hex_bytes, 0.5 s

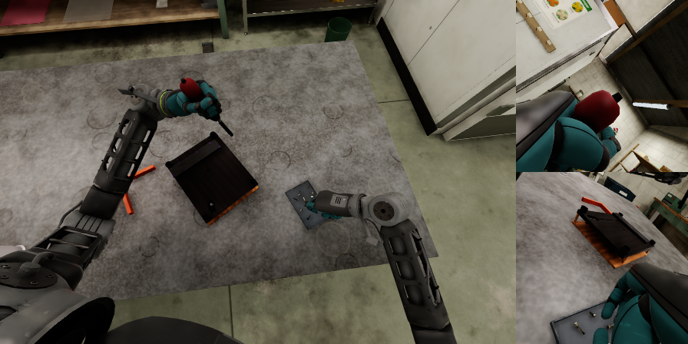R 191 682 127, -7 100 -3, -91 -5 42, 6, tips 18 32 106, 18 62 108, 6 44 74, -10 40 66. L -93 367 265, 56 -19 -81, -75 29 -59, 0, tips 35 -61 104, 20 -36 71, 6 -34 70, -9 -31 64. Base. Camera 738, 0 93 36, 100 0 0

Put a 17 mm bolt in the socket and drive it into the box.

79C8989077F97EC7DAEF9800800800800800800800800800800800800800800800800800800FFF800800800800800800800800800800800800800800800
